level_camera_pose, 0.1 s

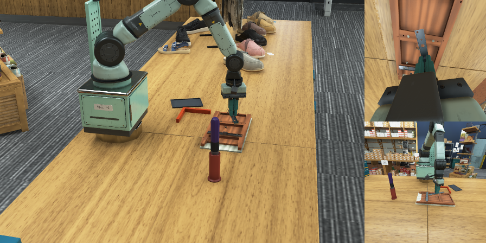R 200 808 1804, 0 100 0, 99 0 10, 7. Camera 901, -1 43 90, 100 1 0
R550702701500600500599500510007

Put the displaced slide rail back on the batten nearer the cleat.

R549702703500600500593500537000
